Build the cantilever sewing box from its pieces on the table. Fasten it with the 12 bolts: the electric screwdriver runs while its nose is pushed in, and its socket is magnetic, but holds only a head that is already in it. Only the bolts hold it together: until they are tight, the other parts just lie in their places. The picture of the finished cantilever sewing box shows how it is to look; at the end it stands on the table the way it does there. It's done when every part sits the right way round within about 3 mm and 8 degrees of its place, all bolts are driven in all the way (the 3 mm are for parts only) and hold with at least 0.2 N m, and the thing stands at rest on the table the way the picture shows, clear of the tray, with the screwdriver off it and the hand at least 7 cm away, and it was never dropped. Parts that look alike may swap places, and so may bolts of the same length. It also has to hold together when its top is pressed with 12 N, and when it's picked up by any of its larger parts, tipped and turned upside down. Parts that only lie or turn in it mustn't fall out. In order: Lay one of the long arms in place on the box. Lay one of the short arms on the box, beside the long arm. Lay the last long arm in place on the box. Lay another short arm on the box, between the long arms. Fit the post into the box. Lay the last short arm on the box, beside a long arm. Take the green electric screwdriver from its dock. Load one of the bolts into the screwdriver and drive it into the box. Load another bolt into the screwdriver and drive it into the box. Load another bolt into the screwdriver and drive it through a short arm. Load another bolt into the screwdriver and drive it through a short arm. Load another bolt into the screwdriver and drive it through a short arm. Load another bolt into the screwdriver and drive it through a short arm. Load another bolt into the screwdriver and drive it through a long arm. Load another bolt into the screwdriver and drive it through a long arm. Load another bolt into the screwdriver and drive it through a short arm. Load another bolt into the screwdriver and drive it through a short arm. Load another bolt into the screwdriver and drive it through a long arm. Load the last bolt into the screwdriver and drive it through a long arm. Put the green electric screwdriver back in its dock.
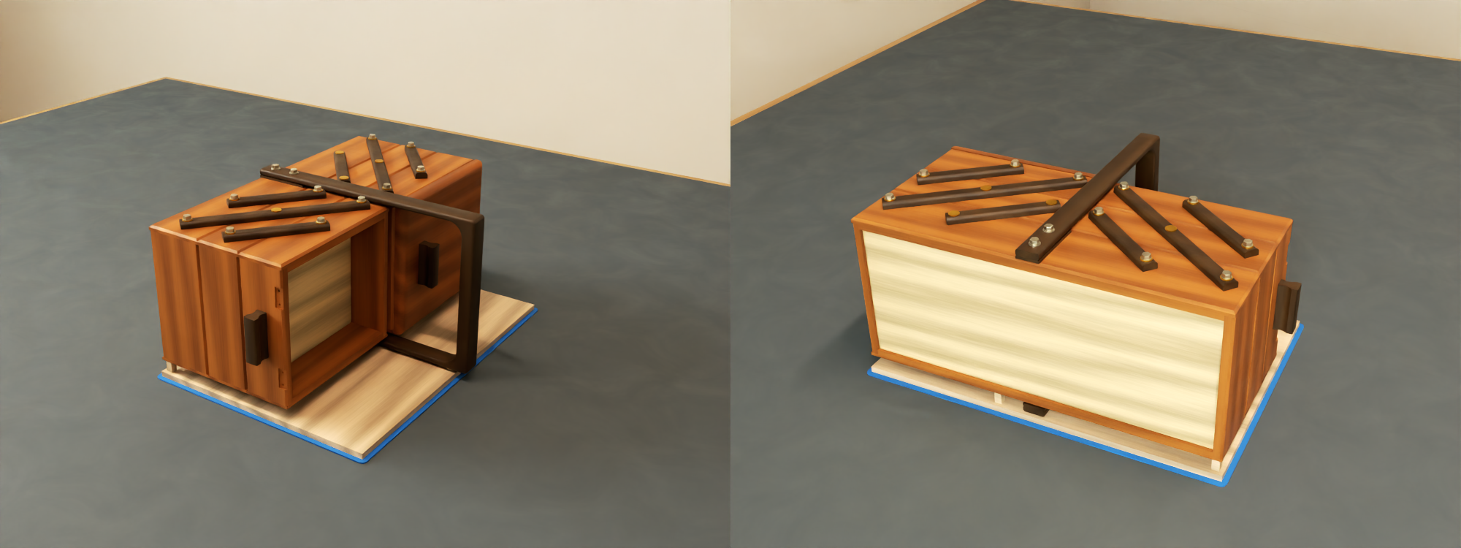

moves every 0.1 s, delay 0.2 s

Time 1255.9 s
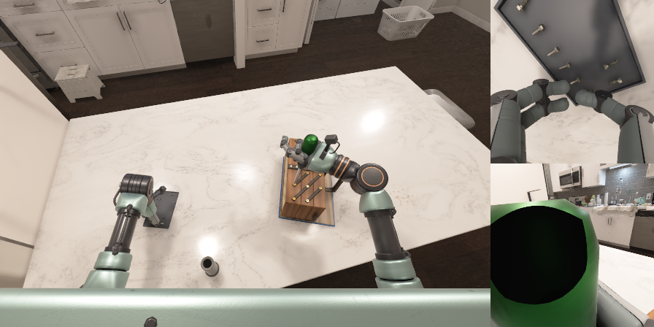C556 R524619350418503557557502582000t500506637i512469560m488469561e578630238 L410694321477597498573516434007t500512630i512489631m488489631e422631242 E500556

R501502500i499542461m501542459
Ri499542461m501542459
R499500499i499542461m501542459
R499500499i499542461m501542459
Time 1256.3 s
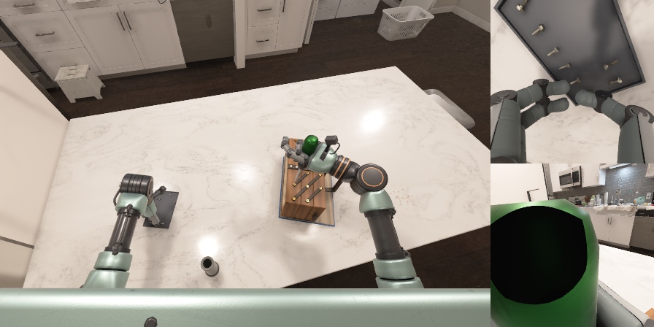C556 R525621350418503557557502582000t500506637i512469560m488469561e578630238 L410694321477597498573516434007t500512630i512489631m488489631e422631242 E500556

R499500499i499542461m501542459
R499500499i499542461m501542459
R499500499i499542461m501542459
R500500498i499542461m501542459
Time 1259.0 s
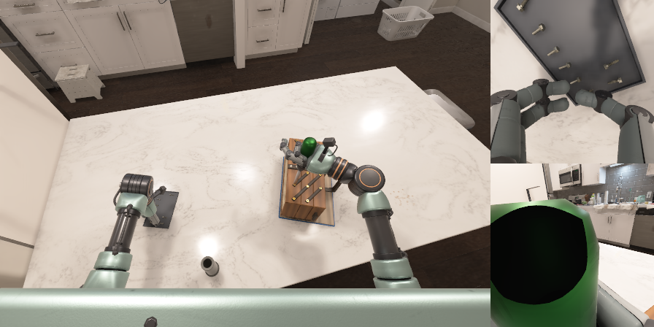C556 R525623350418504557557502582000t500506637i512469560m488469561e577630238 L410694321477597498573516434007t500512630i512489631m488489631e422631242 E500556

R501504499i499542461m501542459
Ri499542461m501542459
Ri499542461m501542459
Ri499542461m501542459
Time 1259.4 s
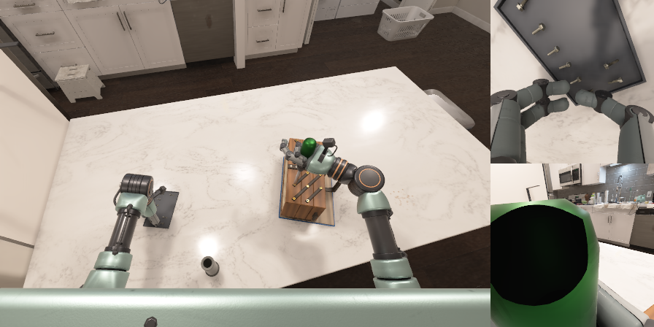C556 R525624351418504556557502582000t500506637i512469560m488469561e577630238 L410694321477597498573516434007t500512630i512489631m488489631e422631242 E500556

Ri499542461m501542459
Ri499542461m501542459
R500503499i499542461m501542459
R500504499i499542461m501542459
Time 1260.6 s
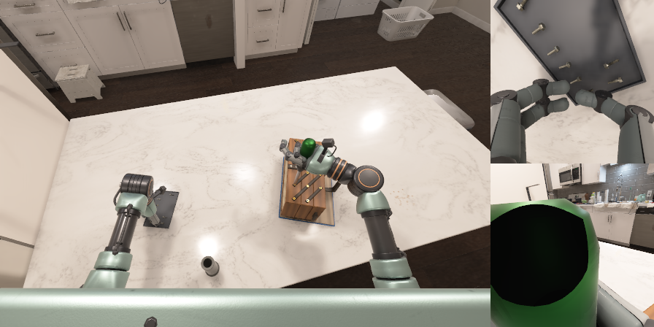C556 R525624351418505556557502582000t500506637i512469560m488469561e577630238 L410694321477597498573516434007t500512630i512489631m488489631e422631242 E500556

Ri499542461m501542459
Ri499542461m501542459
Ri499542461m501542459
R501504498i499542461m501542459
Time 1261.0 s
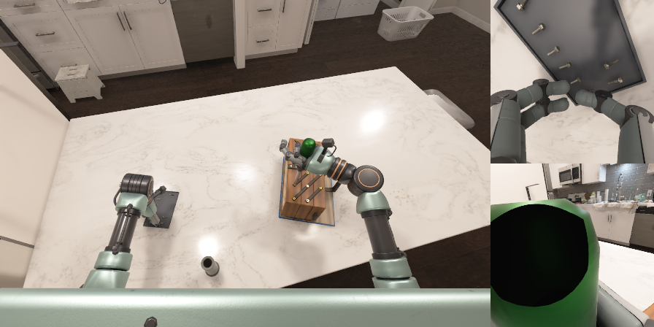C556 R525625351418505556557502582000t500506637i512469560m488469561e577630238 L410694321477597498573516434007t500512630i512489631m488489631e422631242 E500556

Ri499542461m501542459
R501505498i499542461m501542459
Ri499542461m501542459
Ri499542461m501542459
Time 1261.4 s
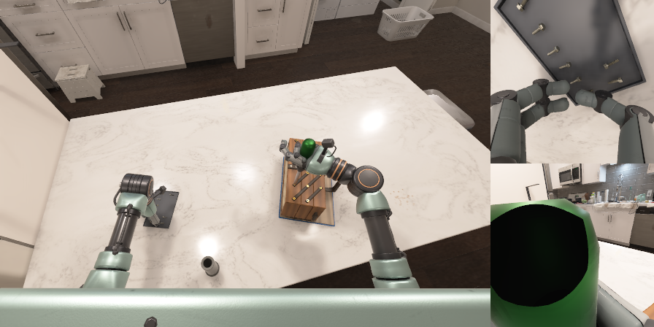C556 R525625351418505556557502582000t500506637i512469560m488469561e577630238 L410694321477597498573516434007t500512630i512489631m488489631e422631242 E500556

Ri499542461m501542459
Ri499542461m501542459
Ri499542461m501542459
Ri499542461m501542459
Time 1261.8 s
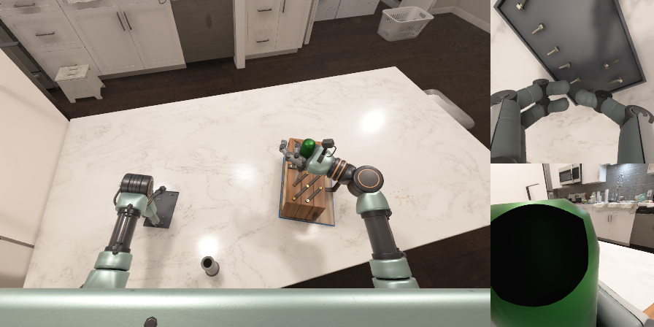C556 R525625351418505556557502582000t500506637i512469560m488469561e577630238 L410694321477597498573516434007t500512630i512489631m488489631e422631242 E500556

Ri499542461m501542459
Ri499542461m501542459
R501505499i499542461m501542459
Ri499542461m501542459
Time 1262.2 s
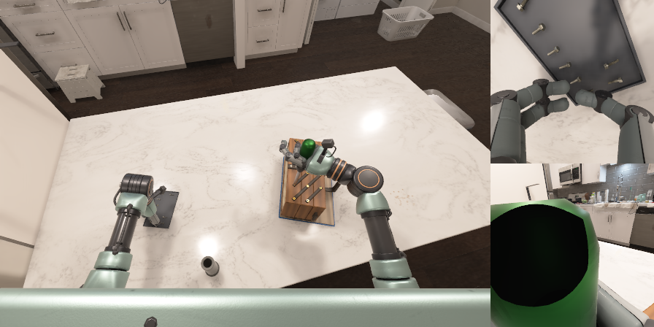C556 R525625351418505556557502582000t500506637i512469560m488469561e577630238 L410694321477597498573516434007t500512630i512489631m488489631e422631242 E500556

Ri499542461m501542459
Ri499542461m501542459 L501501500
Ri499542461m501542459 L502502500
Ri499542461m501542459 L503502500
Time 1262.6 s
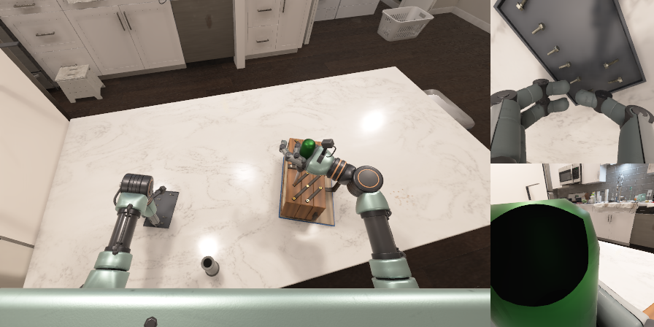C556 R525625351418505556557502582000t500506637i512469560m488469561e577630238 L410694321477597498573516434007t500512630i512489631m488489631e422631242 E500556

Ri499542461m501542459 L502502499
Ri499542461m501542459 L501502499
R501505498i499542461m501542459 L501503500
Ri499542461m501542459 L501504500
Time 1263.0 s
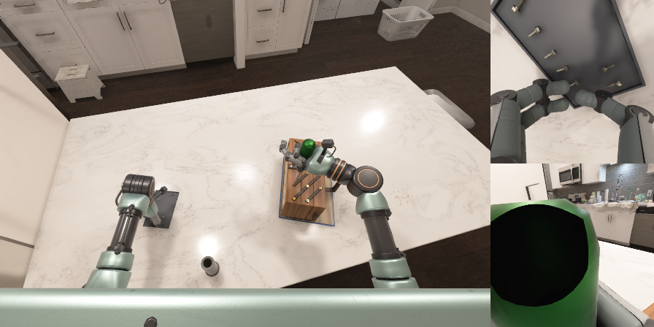C556 R525625351418505556557502582000t500506637i512469560m488469561e577630238 L411696321477597497573516434007t500512630i512489631m488489631e423631242 E500556

Ri499542461m501542459 L501505499
Ri499542461m501542459 L501504499
Ri499542461m501542459 L500502499
Ri499542461m501542459 L500502500
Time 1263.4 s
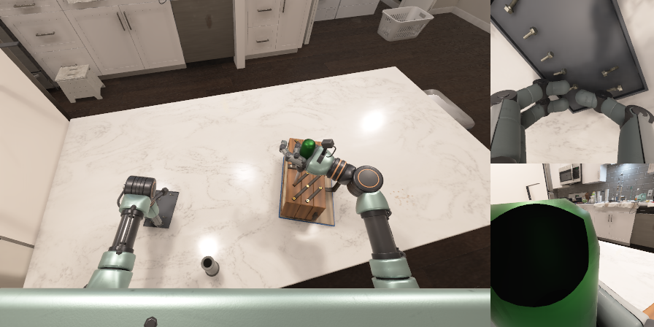C556 R525625351417505556556502583000t500506637i512469560m488469561e577630239 L411698322477597498573516434007t500512630i512489631m488489631e424631243 E500556

Ri499542461m501542459
Ri499542461m501542459 L500499500
Ri499542461m501542459
Ri499542461m501542459
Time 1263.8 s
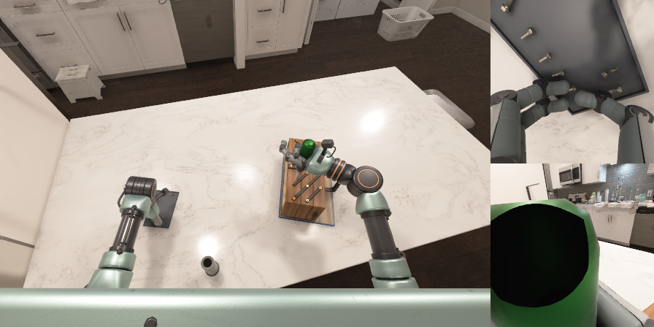C556 R525625351418505556556502582000t500506637i512469560m488469561e577630239 L411698322477597498573516434006t500512629i512489631m488489631e424631243 E500556

Ri499542461m501542459
Ri499542461m501542459
Ri499542461m501542459
Ri499542461m501542459
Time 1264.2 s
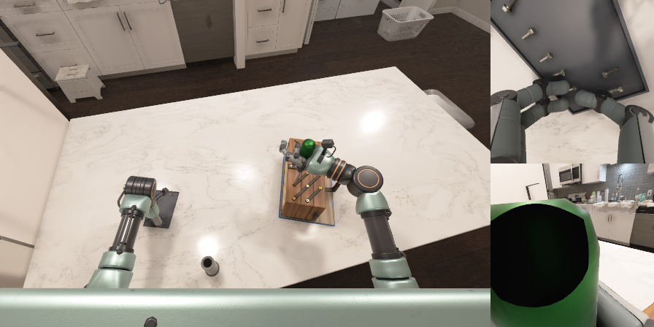C556 R525625351418505556557502582000t500506637i512469560m488469561e577630238 L411698322477597498573516434006t500512629i512489631m488489631e424631243 E500556

Ri499542461m501542459 Lt500501501
Ri499542461m501542459
Ri499542461m501542459
Ri499542461m501542459
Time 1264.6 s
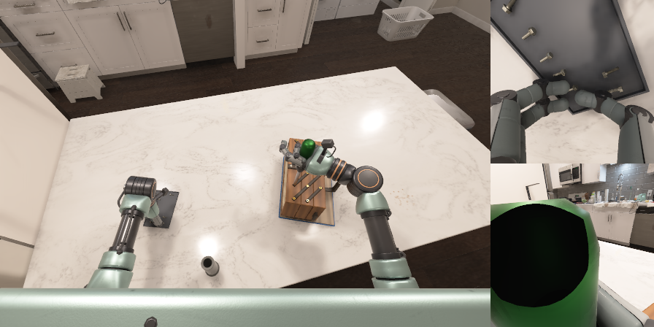C556 R525625351418505556557502582000t500506637i512469560m488469561e577630238 L411698322477597498573516434006t500512629i512489631m488489631e424631243 E500556

Ri499542461m501542459
Ri499542461m501542459
Ri499542461m501542459 L500501500
Ri499542461m501542459
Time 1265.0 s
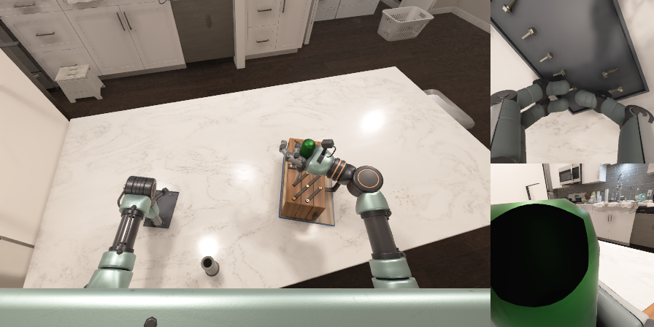C556 R525625351418505556557502582000t500506637i512469560m488469561e577630238 L411698322477597498573516434006t500512629i512489631m488489631e424631243 E500556

Ri499542461m501542459 L501501499
Ri499542461m501542459
Ri499542461m501542459
Ri499542461m501542459
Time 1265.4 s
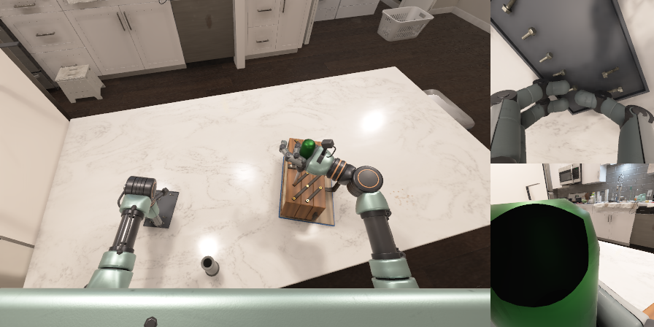C556 R525625351418505556557502582000t500506637i512469560m488469561e577630238 L411698322477597498573516434006t500512629i512489631m488489631e424631243 E500556

Ri499542461m501542459 Lt500502502
Ri499542461m501542459
Ri499542461m501542459 L500501500t500501501i500501500
Ri499542461m501542459 Lt500498499i500502499m500502499
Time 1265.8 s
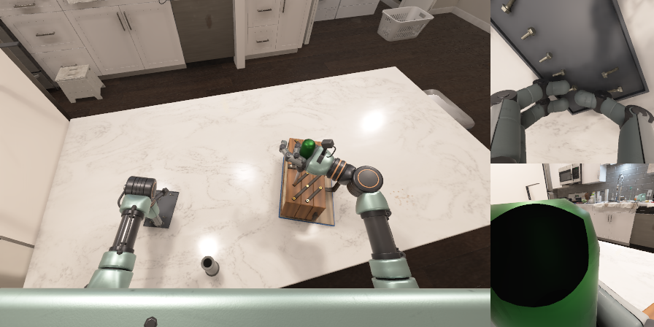C556 R525625351418505556557502582000t500506637i512469560m488469561e577630238 L411698322477597498573516434006t500511629i512489631m488489631e424631243 E500556

Ri499542461m501542459 Lt500497498i500503498m500503498
Ri499542461m501542459 L500502500t500496498i500504498m500504498
Ri499542461m501542459 Lt500497499
Ri499542461m501542459 L501500499
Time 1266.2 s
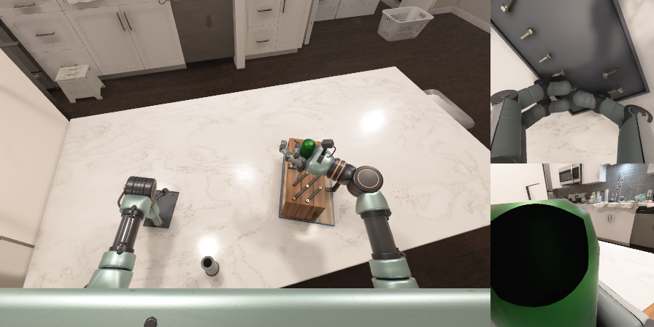C556 R525625351418505556557502582000t500506637i512469560m488469561e577630238 L411699322477597498573516434002t500509628i512491629m488491629e424631243 E500556

Ri499542461m501542459 Lt500498500i500502500m500502500
Ri499542461m501542459 L501501499
Ri499542461m501542459 Lt500498500m500502500
Ri499542461m501542459 Li500502501m500502500
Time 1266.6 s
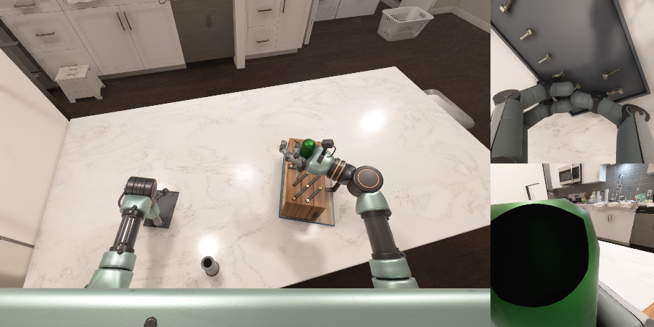C556 R525625351418505556557502582000t500506637i512469560m488469561e577630238 L411699322477597498573516434000t500507627i512494628m488494629e424631243 E500556

Ri499542461m501542459 L500501499i500501501
Ri499542461m501542459 Lt500500501m500500501
Ri499542461m501542459
Ri499542461m501542459
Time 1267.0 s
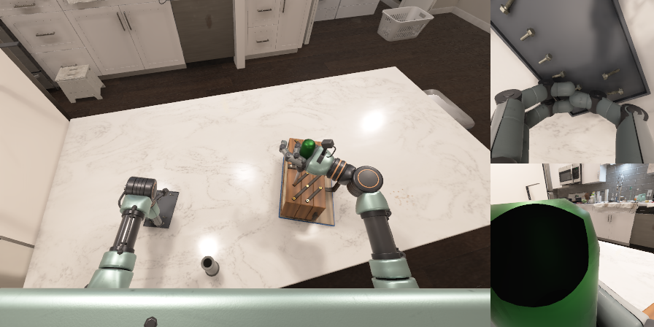C556 R525625351418505556557502582000t500506637i512469560m488469561e577630238 L411699322477597498573516434000t500506627i512495628m488495629e424631243 E500556

Ri499542461m501542459 L500502499
Ri499542461m501542459 Lm500501499
Ri499542461m501542459
Ri499542461m501542459
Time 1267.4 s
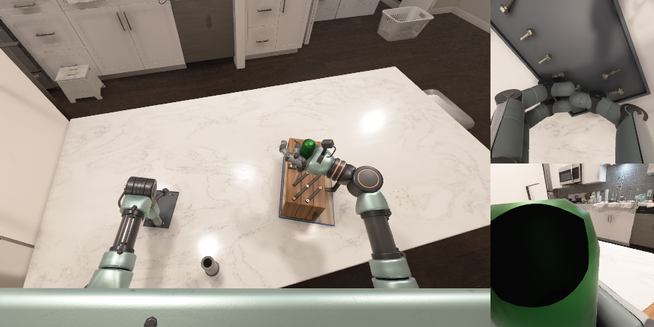C556 R525625351418505556557502582000t500506637i512469560m488469561e577630238 L411699322477597498573516434000t500506627i512495628m488495630e424631243 E500556

Ri499542461m501542459 L500501499
Ri499542461m501542459
Ri499542461m501542459
Ri499542461m501542459
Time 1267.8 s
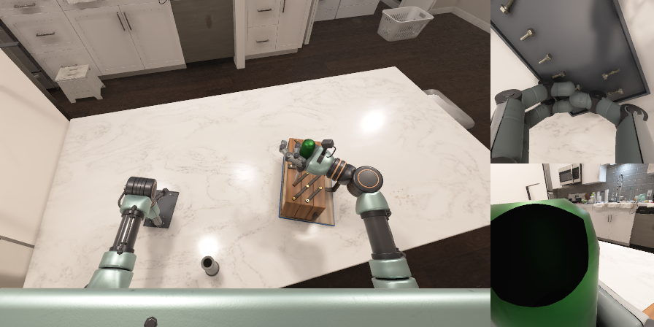C556 R525625351418505556557502582000t500506637i512469560m488469561e577630238 L411699322477597498573516434000t500506627i512495628m488495629e424631243 E500556

Ri499542461m501542459
Ri499542461m501542459
Ri499542461m501542459
Ri499542461m501542459
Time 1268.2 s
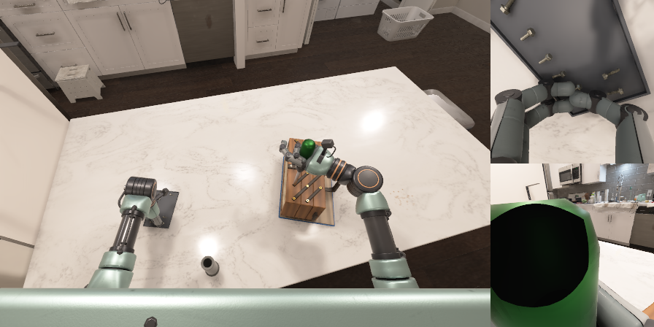C556 R525625351418505556557502582000t500506637i512469560m488469561e577630238 L411699322477597498573516434000t500506627i512495628m488495629e424631243 E500556

Ri499542461m501542459
Ri499542461m501542459
Ri499542461m501542459
Ri499542461m501542459
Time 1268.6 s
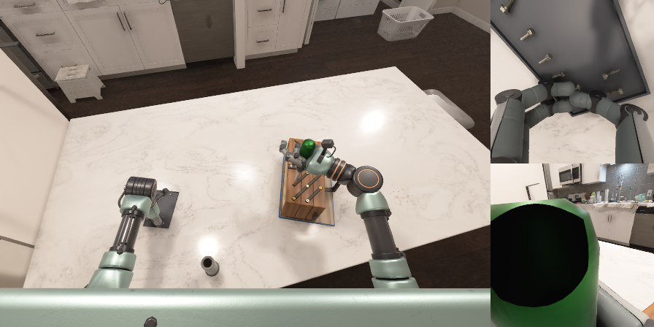C556 R525625351418505556557502582000t500506637i512469560m488469561e577630238 L411699322477597498573516434000t500506627i512495628m488495629e424631243 E500556

Ri499542461m501542459
Ri499542461m501542459
Ri499542461m501542459
Ri499542461m501542459
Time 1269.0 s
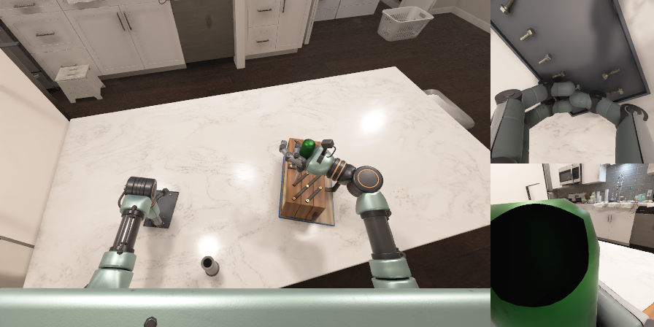C556 R525625351418505556557502582000t500506637i512469560m488469561e577630238 L411699322477597498573516434000t500506627i512495628m488495629e424631243 E500556

Ri499542461m501542459
Ri499542461m501542459
Ri499542461m501542459
Ri499542461m501542459
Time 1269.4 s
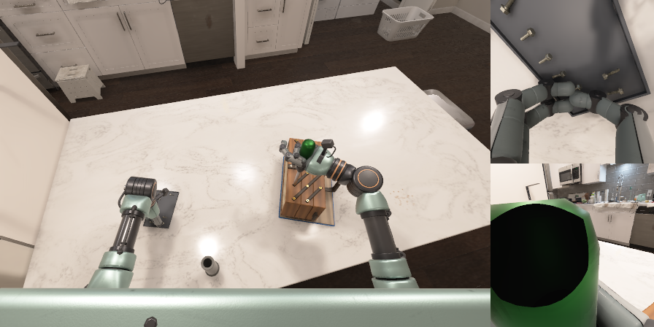C556 R525625351418505556557502582000t500506637i512469560m488469561e577630238 L411699322477597498573516434000t500506627i512495628m488495629e424631243 E500556

Ri499542461m501542459
Ri499542461m501542459
Ri499542461m501542459
Ri499542461m501542459
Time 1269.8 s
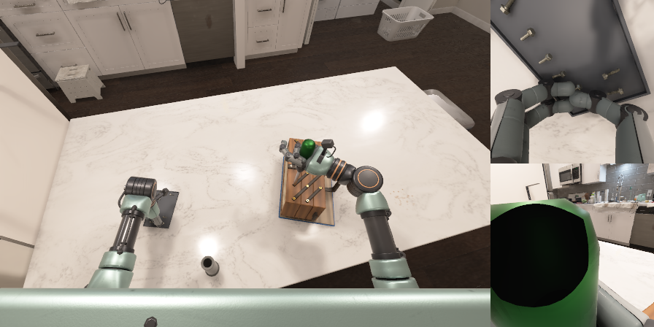C556 R525625351418505556557502582000t500506637i512469560m488469561e577630238 L411699322477597498573516434000t500506627i512495628m488495629e424631243 E500556

Ri499542461m501542459
Ri499542461m501542459
Ri499542461m501542459
Ri499542461m501542459
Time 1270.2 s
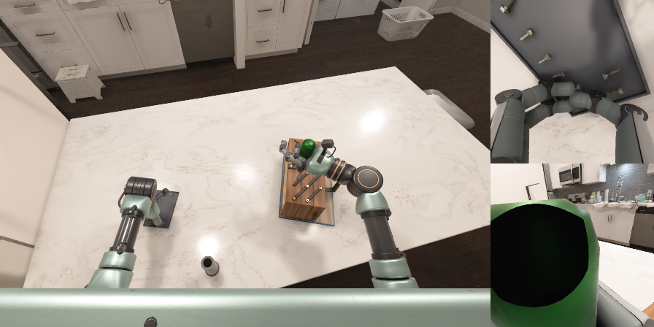C556 R525625351418505556557502582000t500506637i512469560m488469561e577630238 L411699322477597498573516434000t500506627i512495628m488495629e424631243 E500556

Ri499542461m501542459
Ri499542461m501542459
Ri499542461m501542459
Ri499542461m501542459
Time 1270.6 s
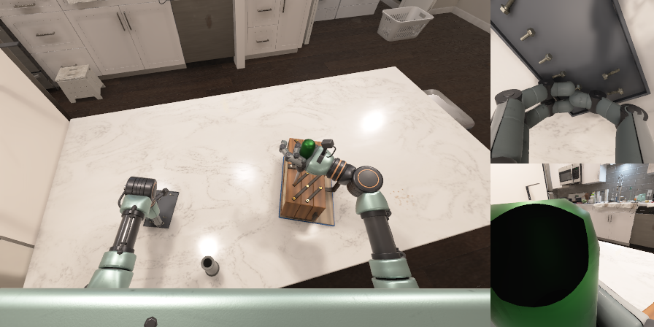C556 R525625351418505556557502582000t500506637i512469560m488469561e577630238 L411699322477597498573516434000t500506627i512495628m488495629e424631243 E500556

Ri499542461m501542459
Ri499542461m501542459
Ri499542461m501542459
Ri499542461m501542459
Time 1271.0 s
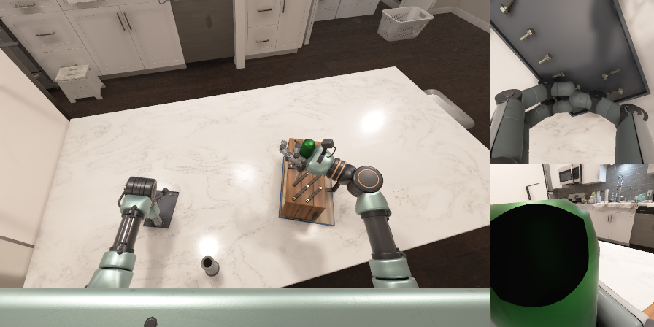C556 R525625351418505556557502582000t500506637i512469560m488469561e577630238 L411699322477597498573516434000t500506627i512495628m488495629e424631243 E500556

Ri499542461m501542459
Ri499542461m501542459
Ri499542461m501542459
Ri499542461m501542459
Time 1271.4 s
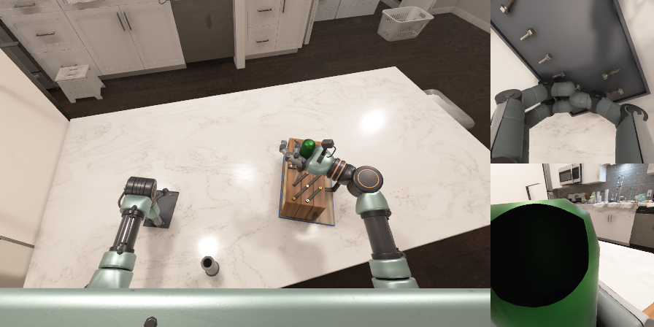C556 R525625351418505556557502582000t500506637i512469560m488469561e577630238 L411699322477597498573516434000t500506627i512495628m488495629e424631243 E500556

Ri499542461m501542459
Ri499542461m501542459
Ri499542461m501542459
Ri499542461m501542459
